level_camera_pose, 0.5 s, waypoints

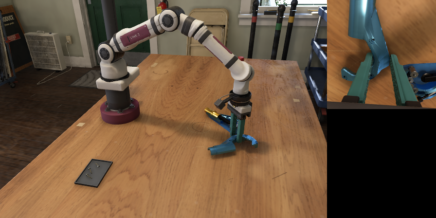R 232 554 761, 0 100 -1, -33 1 94, 30. Camera 581, -2 49 87, 100 5 0
R558639440500600499467501594030

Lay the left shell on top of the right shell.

R561624452500600500522500597020
